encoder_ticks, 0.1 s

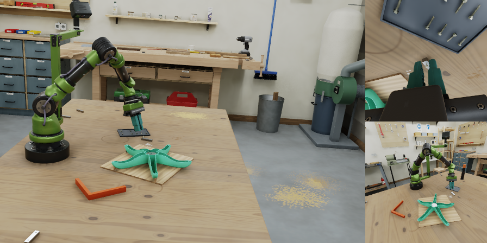R joints -10 42 50 108 -83 71 -75, 334 270 51, 30 -18 -94, 52 85 0, 12. Camera 527 -1404 626, 1 95 -30, 100 2 7
1931,2525,2621,3273,1106,2861,1200,12

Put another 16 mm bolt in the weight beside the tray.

1997,2560,2675,3225,1208,2863,1169,12
